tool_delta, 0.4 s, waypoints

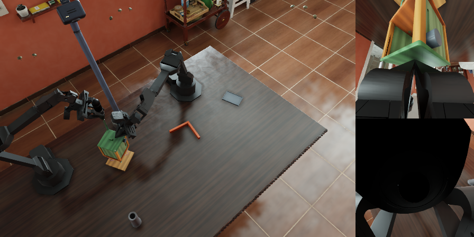R -385 970 720, 67 74 8, 16 -3 -99, 36. L -337 1098 668, -70 64 -31, 41 1 -91, 0. Camera 1317, -3 82 57, 100 3 0

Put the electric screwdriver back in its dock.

R516501483500501501496 L500500500
